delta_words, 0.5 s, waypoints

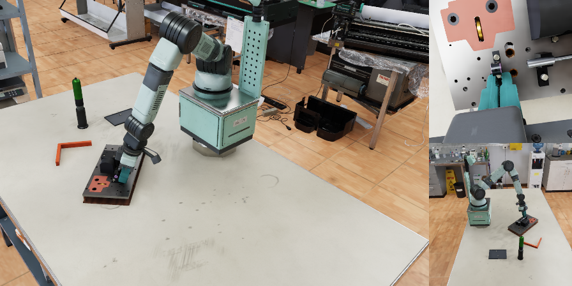R -275 874 1101, -30 95 1, 3 0 100, 6. Camera 933, 3 54 84, 100 -5 0

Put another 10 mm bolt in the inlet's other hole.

R down 4 tipaway 0 close 6
